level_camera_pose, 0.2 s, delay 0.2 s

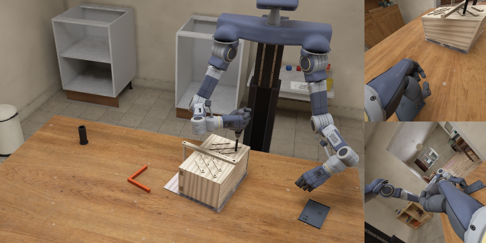R 312 883 1484, 72 -3 70, 69 -12 -71, 0, tips 35 64 103, 20 38 67, 6 37 67, -9 33 63, -22 31 61. L 549 1143 1304, -20 91 37, 88 0 48, 3, tips 18 -34 106, 18 -61 108, 6 -44 74, -10 -40 66, -21 -39 60. Base. Camera 1230, 1 53 85, 100 -2 0
R578721621572497570569488429000t500500500i500500500m500500500r500500500l500500500 L637786576480591537588500548003t500500500i500500500m500500500r500500500l500500500 B500500500

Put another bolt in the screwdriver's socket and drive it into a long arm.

R578722621572495570569488429000t499500500i500507492m500507493r499510490l500510486 L637786576479591537588500548004m500500499l499500499
